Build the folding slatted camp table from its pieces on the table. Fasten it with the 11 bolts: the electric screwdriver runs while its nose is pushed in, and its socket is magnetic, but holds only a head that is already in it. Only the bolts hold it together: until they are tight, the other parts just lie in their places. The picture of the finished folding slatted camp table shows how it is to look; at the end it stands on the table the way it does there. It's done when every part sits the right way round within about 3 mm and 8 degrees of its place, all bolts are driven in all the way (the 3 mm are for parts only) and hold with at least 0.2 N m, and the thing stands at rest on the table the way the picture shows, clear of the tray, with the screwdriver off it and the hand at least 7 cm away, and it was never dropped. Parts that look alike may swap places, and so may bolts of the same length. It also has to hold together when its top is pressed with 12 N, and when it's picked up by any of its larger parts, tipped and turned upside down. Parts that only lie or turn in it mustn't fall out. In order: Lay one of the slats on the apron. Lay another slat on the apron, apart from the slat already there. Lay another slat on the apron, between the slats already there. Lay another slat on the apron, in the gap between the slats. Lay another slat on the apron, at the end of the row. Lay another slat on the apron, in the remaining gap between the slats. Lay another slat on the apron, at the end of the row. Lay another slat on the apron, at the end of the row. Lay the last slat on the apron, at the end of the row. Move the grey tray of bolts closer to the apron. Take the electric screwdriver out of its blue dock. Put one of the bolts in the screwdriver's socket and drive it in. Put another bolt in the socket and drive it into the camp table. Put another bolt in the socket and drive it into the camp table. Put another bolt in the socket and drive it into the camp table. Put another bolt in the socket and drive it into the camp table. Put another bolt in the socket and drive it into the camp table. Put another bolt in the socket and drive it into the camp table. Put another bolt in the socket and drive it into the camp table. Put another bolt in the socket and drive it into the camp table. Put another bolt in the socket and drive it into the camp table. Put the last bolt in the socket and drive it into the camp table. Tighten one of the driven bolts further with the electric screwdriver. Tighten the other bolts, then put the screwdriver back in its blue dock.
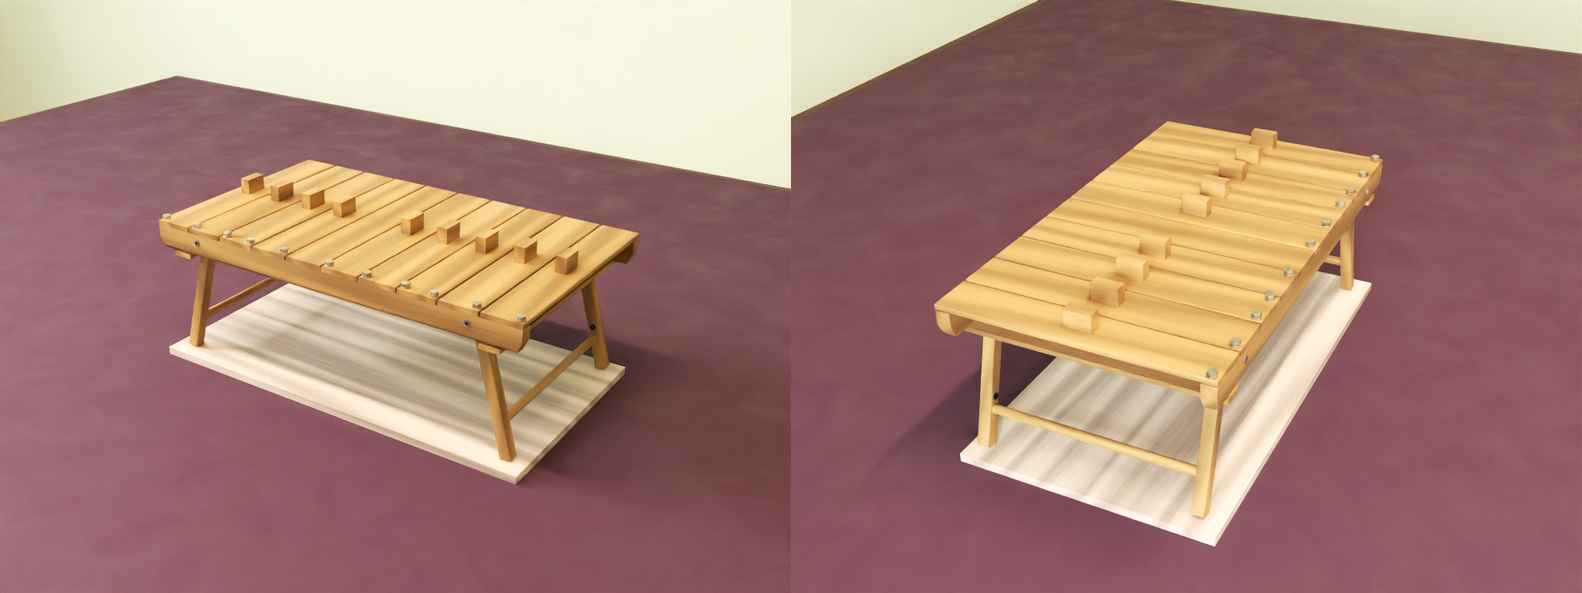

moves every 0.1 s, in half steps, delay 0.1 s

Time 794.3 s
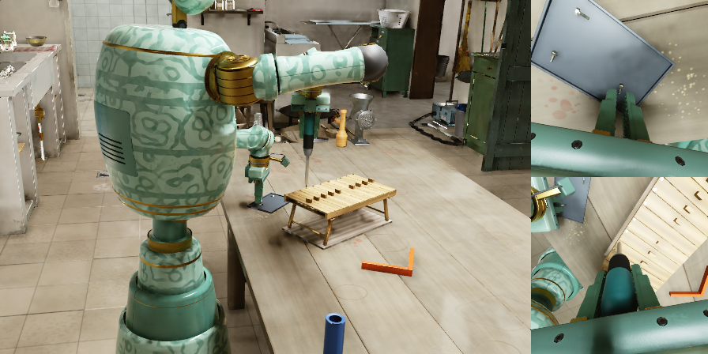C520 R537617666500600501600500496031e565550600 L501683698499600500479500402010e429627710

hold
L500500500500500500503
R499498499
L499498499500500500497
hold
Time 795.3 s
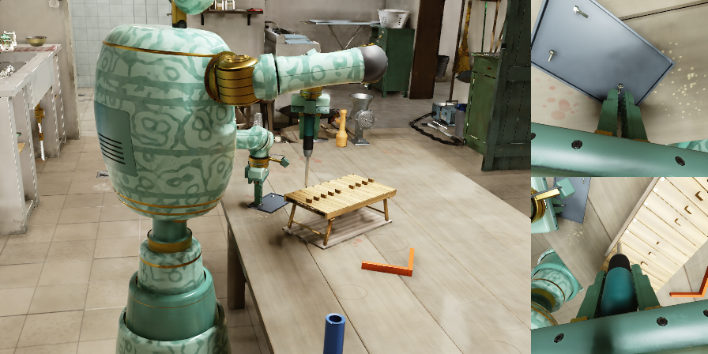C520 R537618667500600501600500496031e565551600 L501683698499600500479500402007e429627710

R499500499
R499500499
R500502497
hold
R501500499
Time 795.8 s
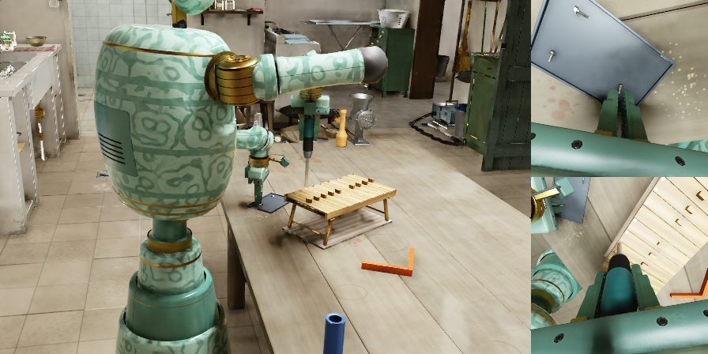C520 R537618666500600502600500496031e565551600 L501683698499600500479500402007e429627710

R501500501
hold
R499500501
R497500500
R497502500
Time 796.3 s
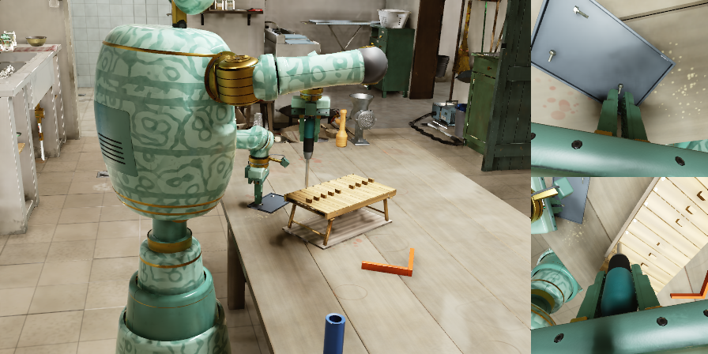C520 R537619667500600501600500496031e565551600 L501683698499600500479500402007e429627710

R499502499
hold
hold
R499500499
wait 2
Re503516497
hold
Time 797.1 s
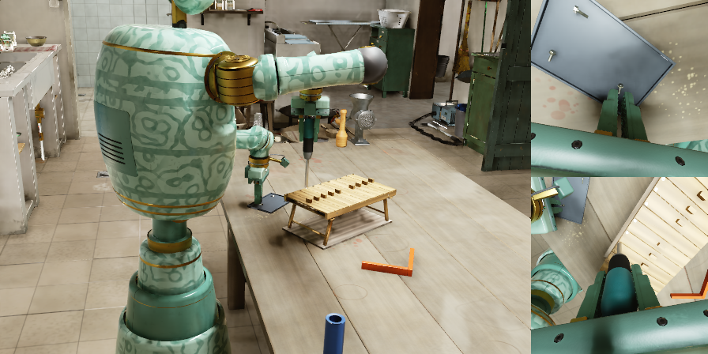C520 R537619666500600501600500496031e565551600 L501683698499600500479500402007e429627710

hold
hold
hold
hold
hold
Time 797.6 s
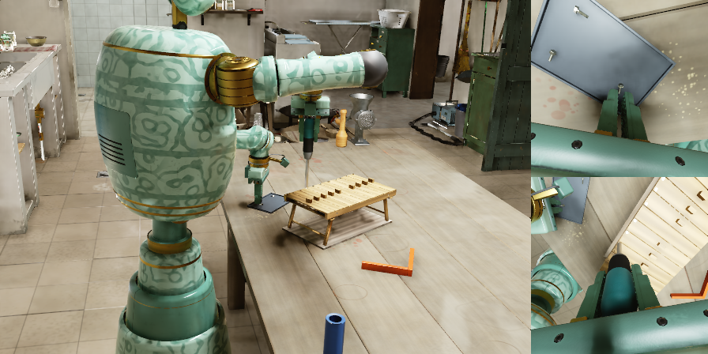C520 R537619666500600502600500496031e566553600 L501683698499600500479500402007e429628710

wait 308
R500502500
R500506500
R499508499
R499508499
hold
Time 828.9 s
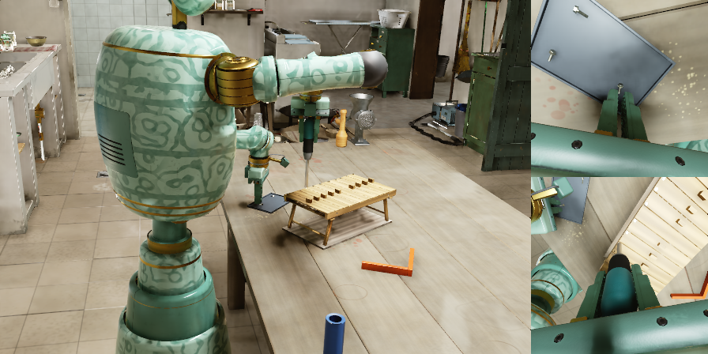C520 R537620666500600502600500496031e566554600 L500683698499600500479500402007e429628710

R500506500
R500508500
hold
hold
hold
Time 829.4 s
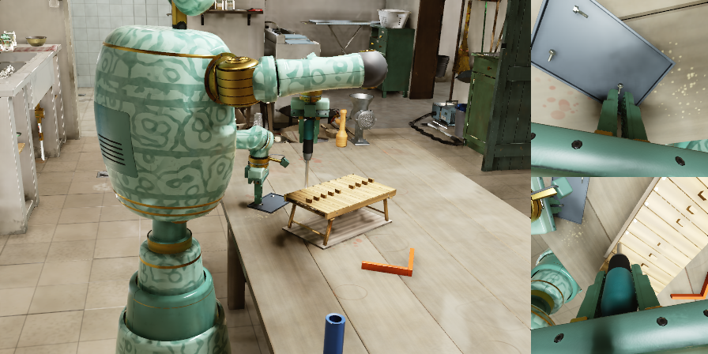C520 R537620666500600501600500496031e566554600 L500683698499600500479500402007e429628710

hold
hold
hold
hold
hold
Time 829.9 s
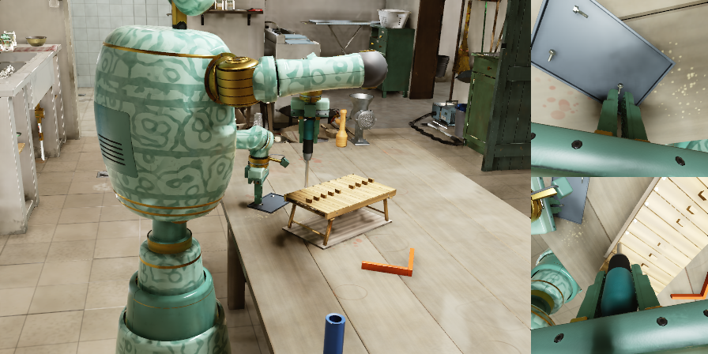C520 R537620666500600501600500496031e566554600 L500683698499600500479500402007e429628710

R499508499 L501500501
L503504503
L501508501
L501510499e499500490
L501508499
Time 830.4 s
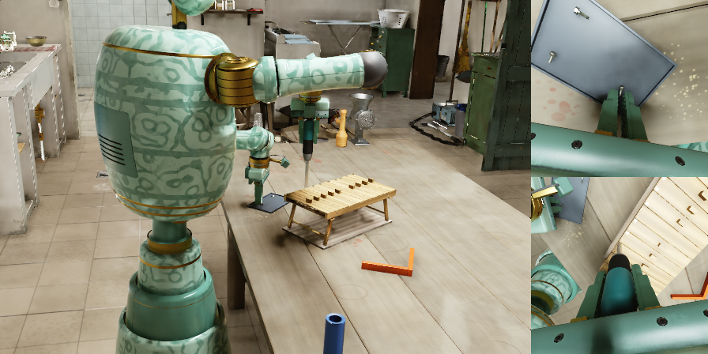C520 R537620666500600501600500496031e566554600 L501684699499600500479500402007e429628710

L500506500
R500508500
hold
hold
hold
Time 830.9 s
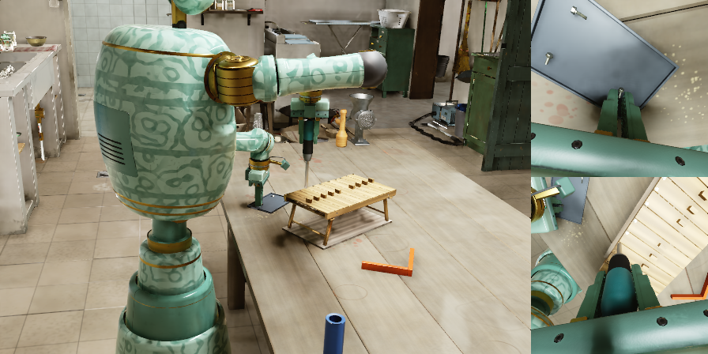C520 R537620666500600501600500496031e565554600 L501686698499600500479500402007e429628709

hold
hold
hold
L500500500500500500497
R500508500
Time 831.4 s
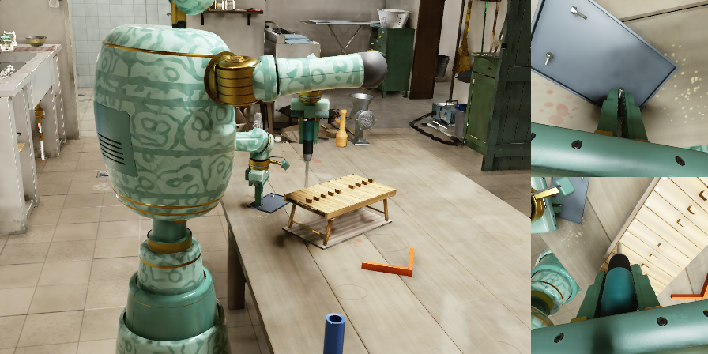C520 R537621666500600501600500496031e565554600 L501686698499600500479500402007e429628709

hold
hold
hold
L500494500
L500484497
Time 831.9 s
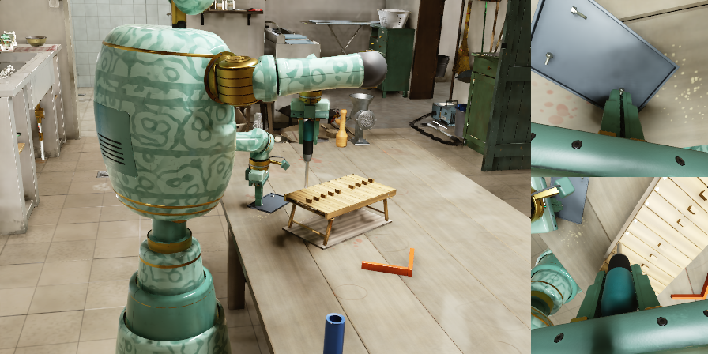C520 R537621667500600501600500496031e565554601 L501686698499600500479500402002e429628709

L504466493500500497500
L512450486499498493500
L519440474498496486500
L525434460498496477500
R500506497 L529434443497494470500e494510481
